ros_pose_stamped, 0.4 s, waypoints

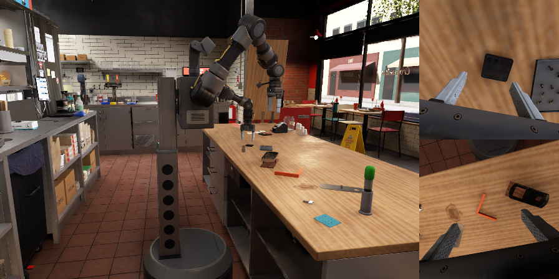R 470 -148 1126, 0 0 -100, 0 100 0, 110. L 540 554 820, 0 0 -100, 81 -59 0, 78. Base. Camera -139 -1660 1272, 16 97 -19, 99 -16 0
right_pose: {position: {x: 0.4700, y: -0.1483, z: 1.1259}, orientation: {x: 0.000, y: 1.000, z: 0.000, w: 0.000}}
right_gripper: {position: 0.1100}
left_pose: {position: {x: 0.5397, y: 0.5544, z: 0.8200}, orientation: {x: -0.890, y: -0.455, z: -0.001, w: 0.000}}
left_gripper: {position: 0.0780}
base: {forward: 0.0000, left: 0.0000, turn_left: 0.000}

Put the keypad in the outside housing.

left_pose: {position: {x: 0.5447, y: 0.5507, z: 0.8157}, orientation: {x: -0.890, y: -0.455, z: -0.002, w: 0.000}}
